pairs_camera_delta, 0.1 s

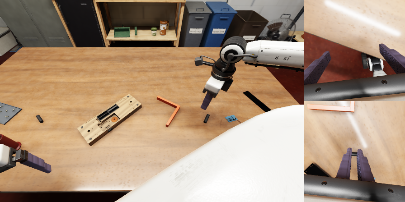R 234 17 589, -1 64 77, 61 -61 51, 14. L -395 243 408, 0 64 77, 87 -38 31, 128. Base. Head -30 50. Camera 553, 0 -64 -77

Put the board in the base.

R: position x=+54 y=+5 z=+0 rotation rx=+0.0 ry=+6.8 rz=+7.4 | L: position x=+0 y=+0 z=+0 rotation rx=+0.0 ry=+0.0 rz=+0.1 | base forward=+0 left=+0 turn_left=+0.0
